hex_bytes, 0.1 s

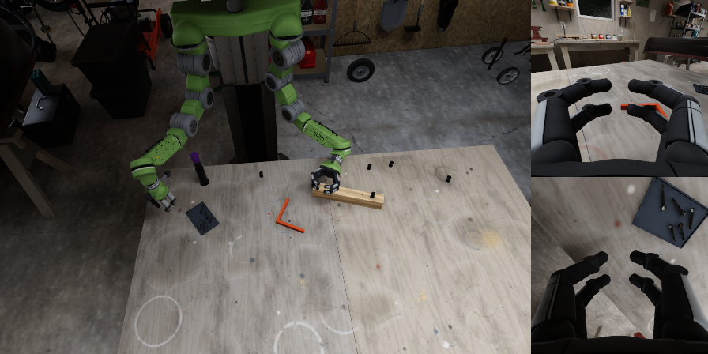R -505 1149 709, 0 100 0, 89 1 -46, 28, tips 18 -22 147, 18 22 147, -18 22 147, -18 -22 147. L 157 1134 744, -46 0 -89, -89 0 46, 19, tips 18 17 130, 18 -18 130, -18 -18 130, -18 18 130. Base. Camera 1286, -5 81 58, 100 7 0

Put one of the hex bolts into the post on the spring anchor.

800800800800800800C67800800800800800800800800800800800800800800800800800800DAC8008008008008008008008008008008008008176BD800
